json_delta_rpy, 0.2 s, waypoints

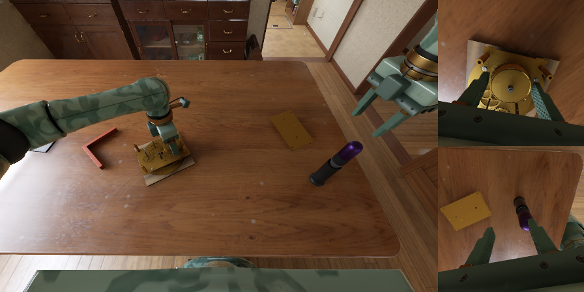R 436 -345 249, 0 0 -100, -97 -25 0, 56. L 513 165 55, 0 0 -100, -87 -49 0, 70. Base. Head 0 55. Camera 166 0 535, 57 0 -82, 0 -100 0

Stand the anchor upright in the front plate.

{"right": {"position": {"x": -0.1, "y": -0.1, "z": 0.0}}, "left": {"position": {"x": 0.4, "y": -0.1, "z": 0.0}, "grip": 0.69}, "base": {"forward": 0.0, "left": -0.1, "turn_left": 0.0}}
